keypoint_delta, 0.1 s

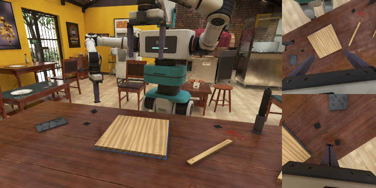R -272 336 905, -1 100 0, -52 -1 85, 3. L 18 48 659, 0 100 -1, 86 0 -50, 128. Base. Camera 440, 0 31 95, 100 -1 0

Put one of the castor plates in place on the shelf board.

R546508485503500506501500493 L500500500 B500500500
